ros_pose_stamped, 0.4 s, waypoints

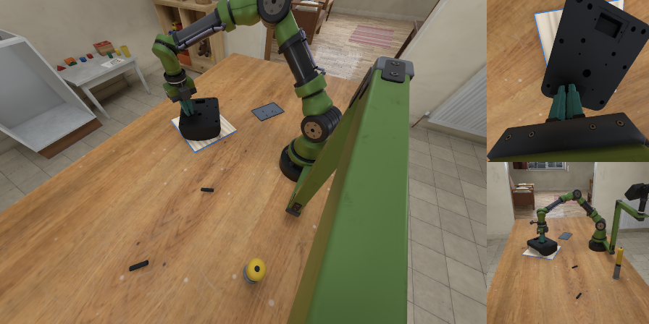R 475 69 131, 0 -5 -100, -36 -93 4, 7. Camera 16 436 537, 29 -51 -81, -87 -49 0
pose: {position: {x: 0.4752, y: 0.0685, z: 0.1308}, orientation: {x: 0.983, y: -0.183, z: 0.006, w: 0.024}}
gripper: {position: 0.0066}

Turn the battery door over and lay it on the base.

pose: {position: {x: 0.4916, y: 0.0350, z: 0.1152}, orientation: {x: 0.979, y: -0.204, z: 0.001, w: 0.000}}
gripper: {position: 0.0000}
